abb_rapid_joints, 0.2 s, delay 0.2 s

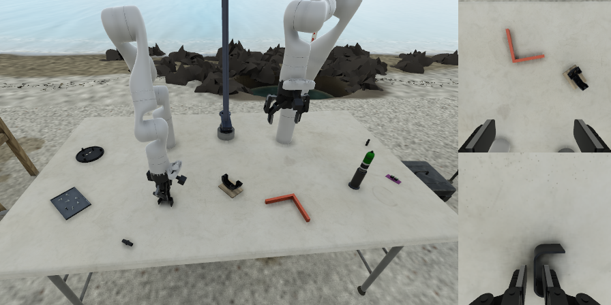R joints 1 37 -8 115 11 27 56, 458 -284 35, 1 0 -100, 96 -29 1, 19. L joints -16 22 -59 82 19 86 137, 431 162 352, 0 0 -100, 0 -100 0, 85. Camera 1085 -98 741, -78 9 -62, 9 100 2
T_ROB_R: MoveAbsJ [1.0,37.3,-8.0,115.4,11.0,27.5,56.1], vmax, fine, tool0;
T_ROB_R: g_MoveTo 18.8;
T_ROB_L: MoveAbsJ [-15.6,21.8,-58.8,82.1,18.6,86.3,137.4], vmax, fine, tool0;
T_ROB_L: g_MoveTo 85.4;

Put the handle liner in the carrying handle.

T_ROB_R: MoveAbsJ [1.1,37.3,-7.9,115.5,11.1,27.4,56.0], vmax, fine, tool0;
T_ROB_R: g_MoveTo 0.0;
